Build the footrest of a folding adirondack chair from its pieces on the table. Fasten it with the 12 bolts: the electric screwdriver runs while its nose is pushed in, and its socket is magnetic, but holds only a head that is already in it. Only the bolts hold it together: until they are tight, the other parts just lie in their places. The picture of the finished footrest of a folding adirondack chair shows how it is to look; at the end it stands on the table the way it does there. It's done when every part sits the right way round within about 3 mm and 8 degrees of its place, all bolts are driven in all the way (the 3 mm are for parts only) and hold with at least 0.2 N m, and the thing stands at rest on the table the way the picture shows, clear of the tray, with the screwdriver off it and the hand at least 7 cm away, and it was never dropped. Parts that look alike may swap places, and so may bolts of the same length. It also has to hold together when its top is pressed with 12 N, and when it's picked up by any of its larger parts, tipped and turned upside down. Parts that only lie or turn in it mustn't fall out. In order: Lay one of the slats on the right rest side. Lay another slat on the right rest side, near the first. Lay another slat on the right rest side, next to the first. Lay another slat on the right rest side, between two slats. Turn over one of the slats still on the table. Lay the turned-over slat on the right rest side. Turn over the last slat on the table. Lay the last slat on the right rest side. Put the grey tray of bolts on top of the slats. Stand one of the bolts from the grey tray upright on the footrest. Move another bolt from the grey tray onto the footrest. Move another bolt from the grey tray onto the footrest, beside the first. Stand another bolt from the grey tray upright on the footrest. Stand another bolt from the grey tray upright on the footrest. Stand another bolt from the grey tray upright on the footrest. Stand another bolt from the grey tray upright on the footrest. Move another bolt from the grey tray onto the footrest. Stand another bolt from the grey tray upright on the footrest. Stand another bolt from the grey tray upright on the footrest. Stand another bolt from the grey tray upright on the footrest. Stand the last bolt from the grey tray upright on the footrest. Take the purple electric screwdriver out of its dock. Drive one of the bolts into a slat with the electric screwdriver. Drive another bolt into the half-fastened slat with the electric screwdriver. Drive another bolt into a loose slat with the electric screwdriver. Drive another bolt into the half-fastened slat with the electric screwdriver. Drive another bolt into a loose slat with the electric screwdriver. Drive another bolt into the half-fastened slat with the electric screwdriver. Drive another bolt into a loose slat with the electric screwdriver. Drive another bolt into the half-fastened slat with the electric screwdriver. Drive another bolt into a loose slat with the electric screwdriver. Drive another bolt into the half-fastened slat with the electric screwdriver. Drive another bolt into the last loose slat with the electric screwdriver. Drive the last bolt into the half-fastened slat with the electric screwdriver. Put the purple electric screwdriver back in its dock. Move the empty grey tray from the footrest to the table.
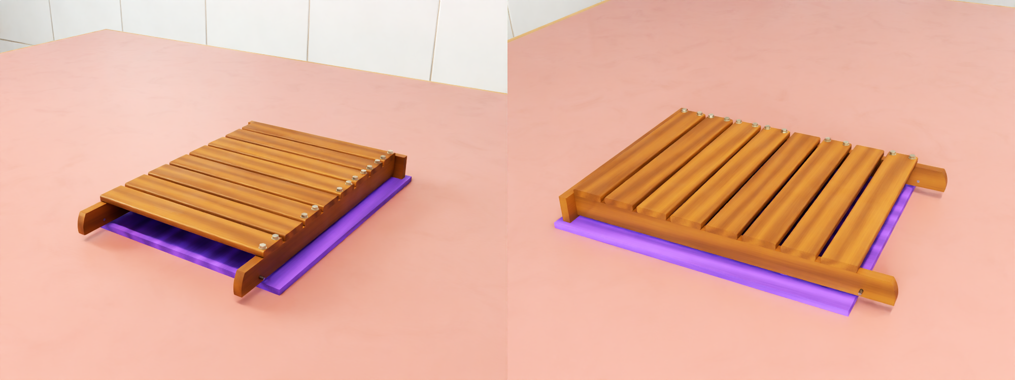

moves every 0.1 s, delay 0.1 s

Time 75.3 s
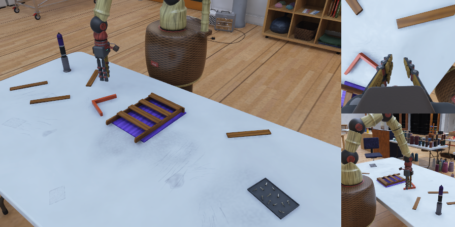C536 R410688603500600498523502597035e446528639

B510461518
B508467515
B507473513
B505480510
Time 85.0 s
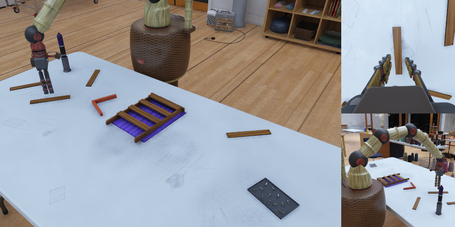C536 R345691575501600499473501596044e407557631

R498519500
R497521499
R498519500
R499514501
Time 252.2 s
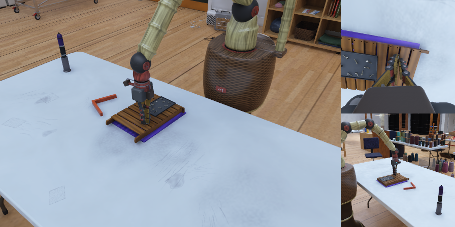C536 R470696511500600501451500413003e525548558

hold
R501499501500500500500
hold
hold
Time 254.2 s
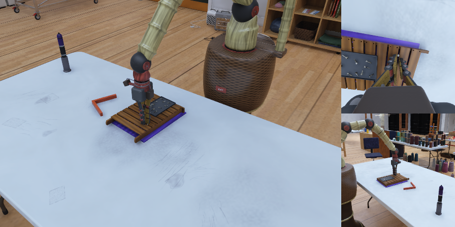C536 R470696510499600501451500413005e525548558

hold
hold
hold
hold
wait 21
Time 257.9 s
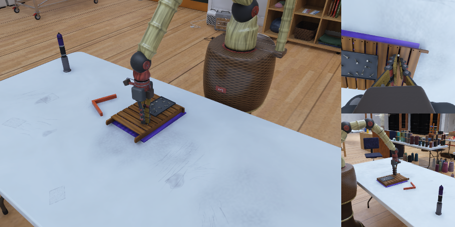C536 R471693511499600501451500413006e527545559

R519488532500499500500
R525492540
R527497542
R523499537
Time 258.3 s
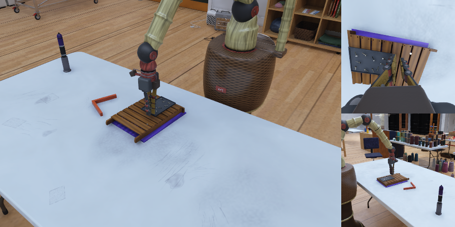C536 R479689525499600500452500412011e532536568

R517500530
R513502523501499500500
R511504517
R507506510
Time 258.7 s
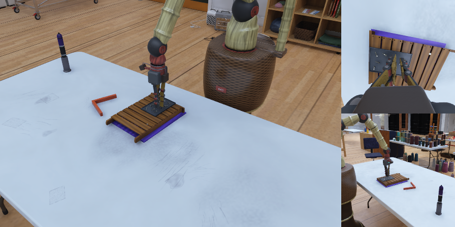C536 R487690537499600500453500412011e534533572

R504506505
R502506502
R501504501
R501503501
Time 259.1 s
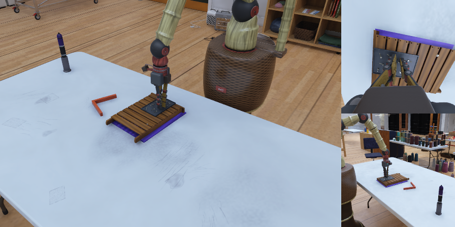C536 R488693539499600501453500412011e533534572

R502502502
hold
hold
R501498500500500500496
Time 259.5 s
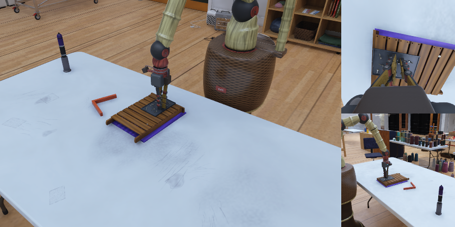C536 R488694539499600501453500412011e533535572

hold
hold
hold
hold
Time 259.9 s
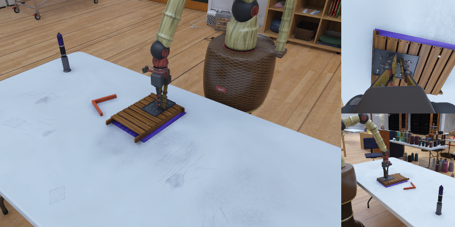C536 R488694539499600501453500412007e533535572

R500499501500500500497
hold
hold
hold
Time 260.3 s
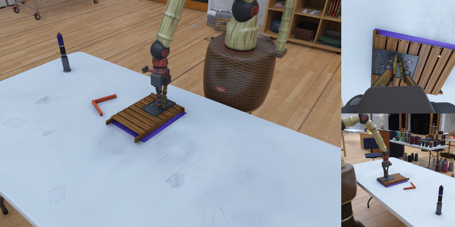C536 R488694539499600501453501412006e533535572

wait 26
R501497500
R499491500500501500500
R494487499500503500500
R484489497500506500500
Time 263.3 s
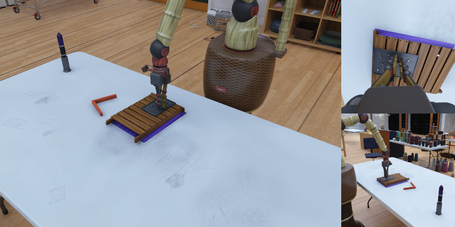C536 R487692539499600501452501412006e533534572

R472493495500509500500
R461496493500513500500
R457498493500515500500
R460499493500514500500
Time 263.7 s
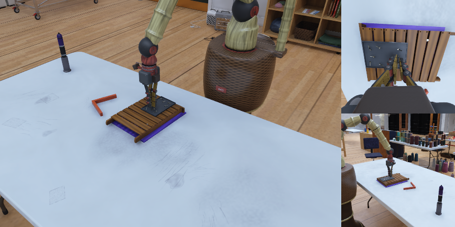C536 R471690536500600501436501423006e526538572

R468499494500511501500
R477500496500508501500
R485502497499506501500
R492505498499504501500
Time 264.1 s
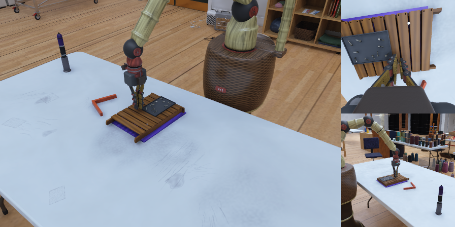C536 R460691534500600501426501432006e520543571

R495506499500502501500
R498504499
R500503499
R501502500
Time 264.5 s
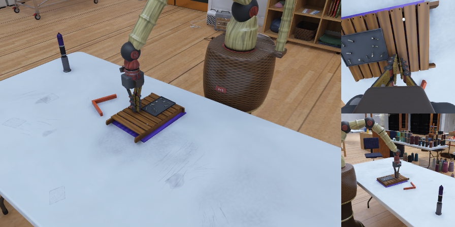C536 R458694533500600501425501434006e519546570

R502501500
R502500501
R501499501500500500503
R501498500
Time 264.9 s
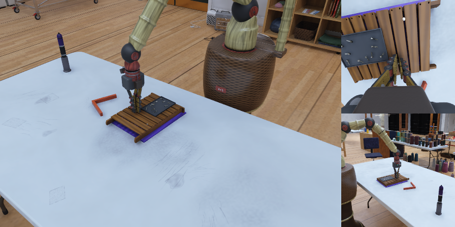C536 R458695534500600501425501434006e518547570

hold
hold
hold
hold
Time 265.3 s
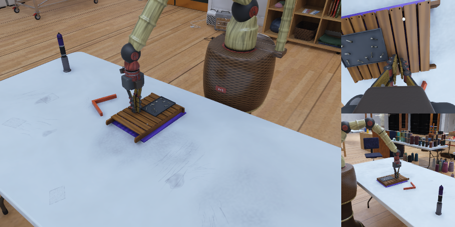C536 R458695533500600501425501434008e518546570

hold
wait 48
R501497501500500500503
R502493501
R505488501
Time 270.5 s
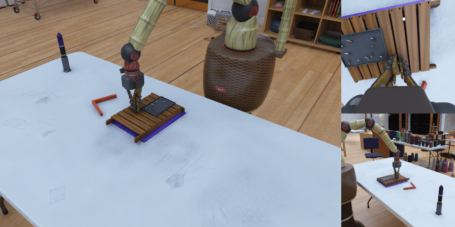C536 R458694534500600501425501434008e519546570

R514486502500498501500
R525488504500497500500
R537491505500496500500
R544494505500495500500
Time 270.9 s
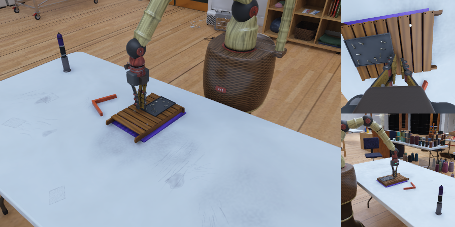C536 R468690535499600501428500431011e525539571

R545496506500494500500
R543497508500494500500
R537497508500495499500
R530496506500496499500
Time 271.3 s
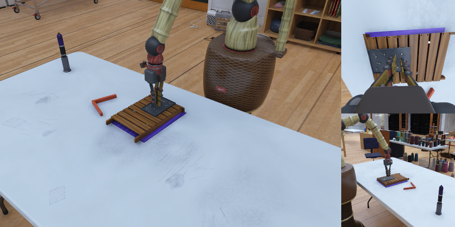C536 R486689538499600501434500425011e534532573

R522497504500497499500
R514499503
R507499501
hold
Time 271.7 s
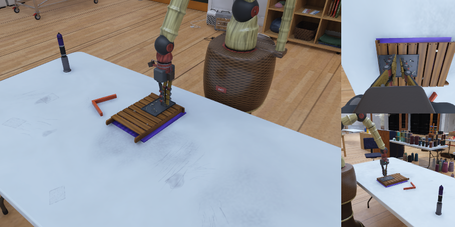C536 R493689539499600501436500423011e538530573

hold
hold
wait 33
R501499501500501500500
R501499501500506500500
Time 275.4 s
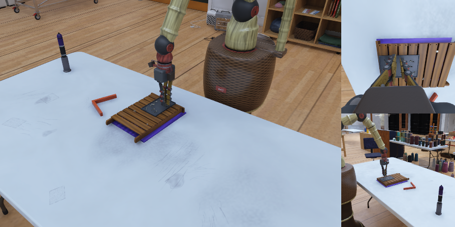C536 R493689538500600501436500423011e538530573

R501499502500514500500
R501499504500523500500
R501498506500529500500
R502498506500532500500
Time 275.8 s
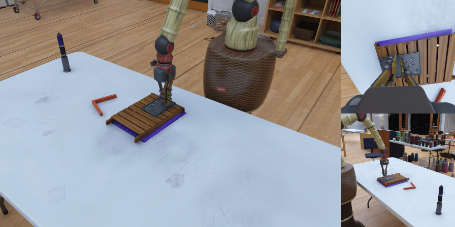C536 R493689539500600501422500438011e538530573

R502499506500534500500
R502500506500535500500
R502499506500535500500
R501499506500534500500
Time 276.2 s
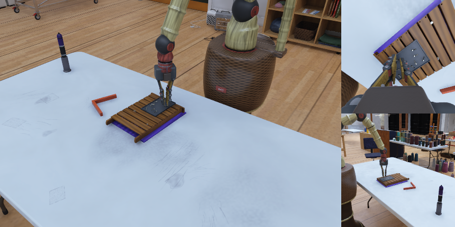C536 R494689542501600500400501490011e538530575

R501499506500534500500
R502499506500535500500
R502498506500535500500
R502498506500534500500
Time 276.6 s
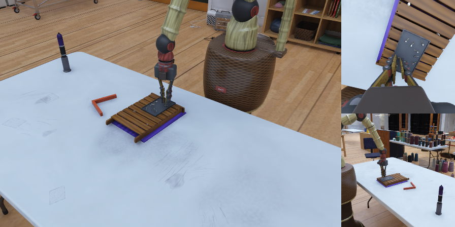C536 R494689545501600500407501535011e538529576

R502499506500534500500
R502500506500535500500
R501499505500535500500
R501499505500535500500
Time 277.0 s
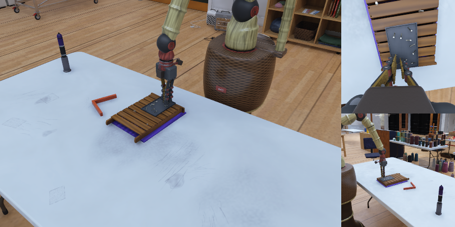C536 R496690547501600499437501578011e538529577

R502499506500534500500
R503499507500534500500
R502498506500533500500
R501498505500528500500
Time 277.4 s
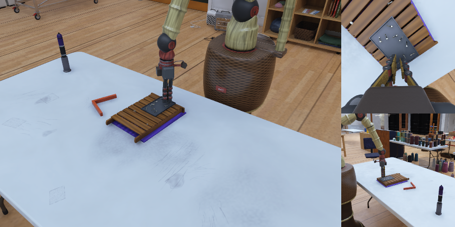C536 R496690549500600499484501599011e538528578

R501498503500523500500
R502500502500517500500
R501502502500512500500
R501506501500507500500
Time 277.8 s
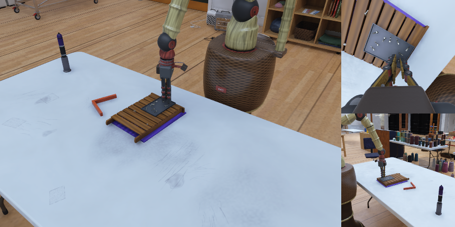C536 R497690551500600499522501598011e537529578

R501507501500504500500
R502506501
R502504501
R502503501
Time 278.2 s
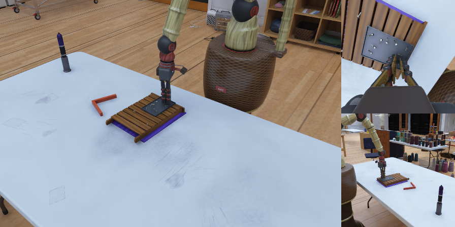C536 R497693551500600499527501596011e536530577

R501502501
hold
R501498500500500500496
R501498500
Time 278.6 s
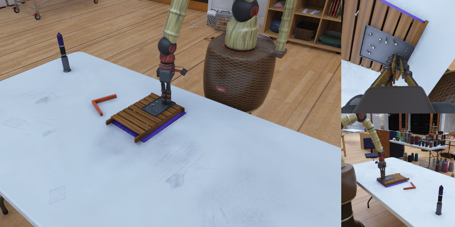C536 R497694551500600499527501596011e535531577

hold
hold
hold
R501498501500500500497
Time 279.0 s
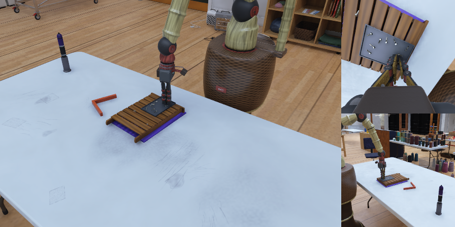C536 R497694551500600499527501596007e535531577

hold
hold
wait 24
R500497500
R499492498
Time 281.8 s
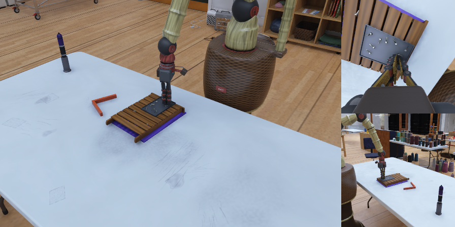C536 R497694551500600499527501596006e536531577

R495489494500502500500
R489490485500506500500
R481493476500509500500
R473496466500512500500
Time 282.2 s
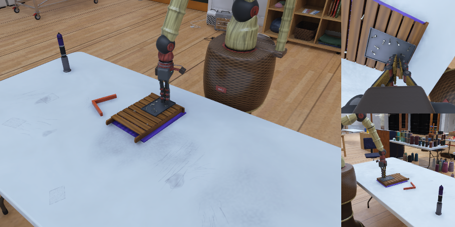C536 R495691547500600499531501595006e536530576

R470498461500513500500
R468498459499514501500
R469498461499514501500
R473498464499513501500
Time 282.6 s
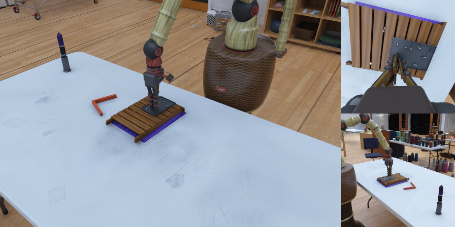C536 R482691531500600499549501587006e531536568

R478499468499511501500
R483501475499509500500
R488504483499506500500
R492506490499504501500
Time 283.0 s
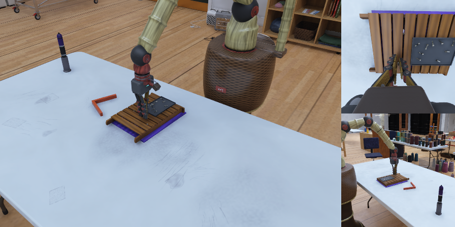C536 R471691515500600499564501577006e525545560

R497506496
R499505499
R500504500
R501503500
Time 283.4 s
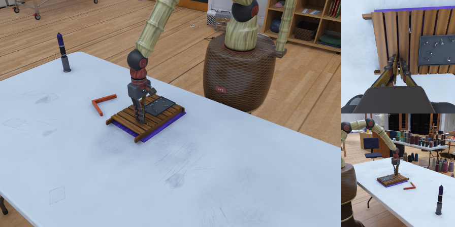C536 R469695513500600498566502575006e523548559

R501501500
hold
R501501501500500500503
hold
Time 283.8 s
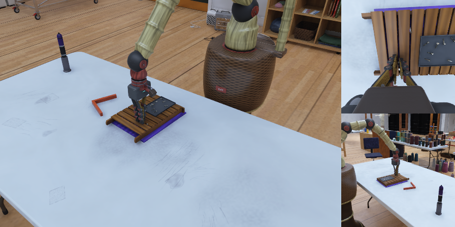C536 R469695513499600498566502575006e523548559

hold
hold
hold
hold
hold
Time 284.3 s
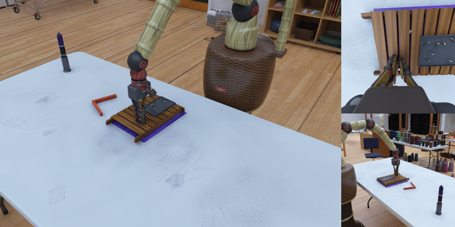C536 R469695513500600498566502575008e523549559

hold
hold
hold
hold
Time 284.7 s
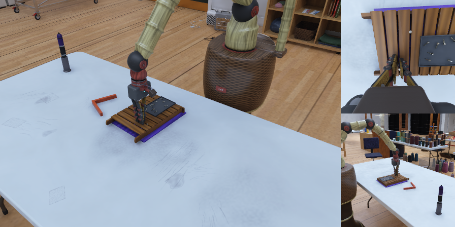C536 R469695513499600498566502575008e523549559

hold
hold
hold
hold
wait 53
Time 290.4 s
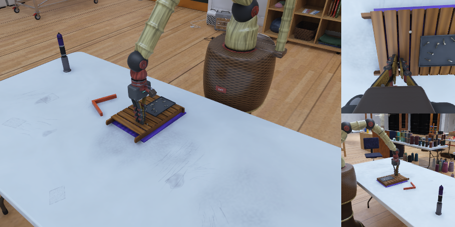C536 R469695513499600498566502575009e523549559

hold
hold
hold
hold
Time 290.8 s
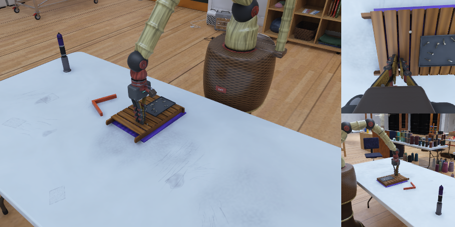C536 R469695513499600498566502575009e523549559

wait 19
R501499501
R502499501
R502498501
hold
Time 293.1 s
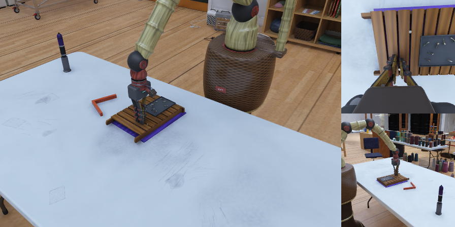C536 R469695513499600498566502575009e523548559

R502498501500500500503
hold
hold
hold
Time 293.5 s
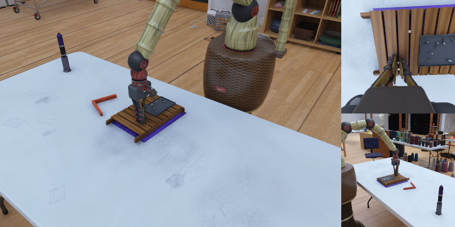C536 R469695514500600498566502575009e524548559

hold
hold
hold
hold
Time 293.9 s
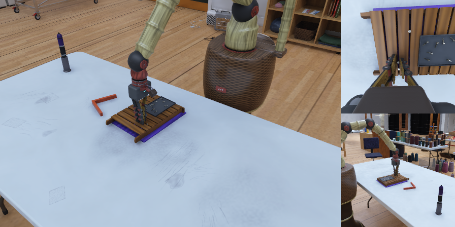C536 R469695514500600498566502575012e524548559

hold
hold
hold
hold
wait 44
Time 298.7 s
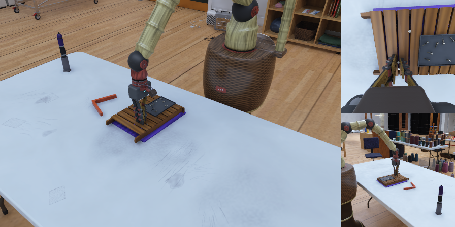C536 R469695514500600498566502575012e524548559

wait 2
R501497501500500500505
R500492502
R498487505
R492487515500498501500
R487491526500496500500
